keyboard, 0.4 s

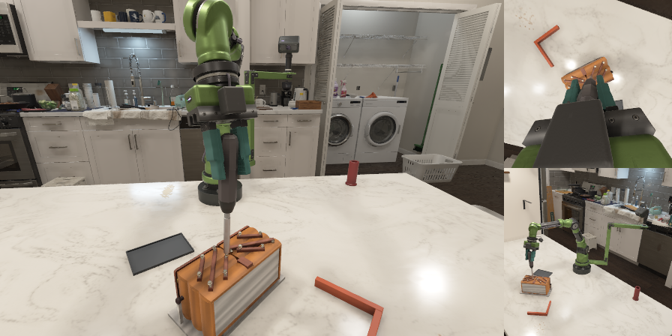R -32 126 355, 14 96 -24, -84 -1 -55, 33. Camera 417, 0 33 94, 100 0 0

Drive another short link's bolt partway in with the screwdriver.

> a1 f2 x10
